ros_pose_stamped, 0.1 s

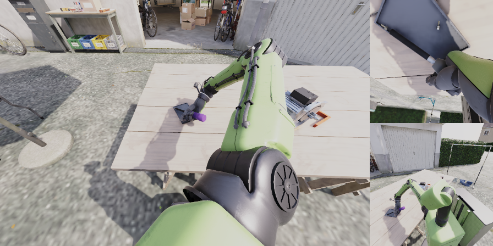R 398 -361 62, 18 98 5, -20 9 -98, 0, tips 24 61 119, 16 60 124, 6 38 71, -9 34 64. Base. Head -48 50. Camera 102 -58 520, 43 -48 -77, -74 -67 0
pose: {position: {x: 0.3976, y: -0.3613, z: 0.0621}, orientation: {x: -0.674, y: 0.135, z: 0.011, w: 0.726}}
gripper: {position: 0.0000}
thumb: {thumb_x: 0.0243, thumb_y: 0.0607, thumb_z: 0.1193}
index: {index_x: 0.0158, index_y: 0.0600, index_z: 0.1240}
middle: {middle_x: 0.0062, middle_y: 0.0381, middle_z: 0.0710}
ring: {ring_x: -0.0093, ring_y: 0.0342, ring_z: 0.0643}
base: {forward: 0.0000, left: 0.0000, turn_left: 0.000}
head: {pan: -0.838, tilt: 0.871}

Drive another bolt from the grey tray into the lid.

pose: {position: {x: 0.3986, y: -0.3617, z: 0.0614}, orientation: {x: -0.677, y: 0.136, z: 0.010, w: 0.723}}
thumb: {thumb_x: 0.0115, thumb_y: 0.0848, thumb_z: 0.1022}
index: {index_x: 0.0214, index_y: 0.0326, index_z: 0.1104}
middle: {middle_x: 0.0063, middle_y: 0.0384, middle_z: 0.0677}
ring: {ring_x: -0.0094, ring_y: 0.0365, ring_z: 0.0597}
head: {pan: -0.836, tilt: 0.872}
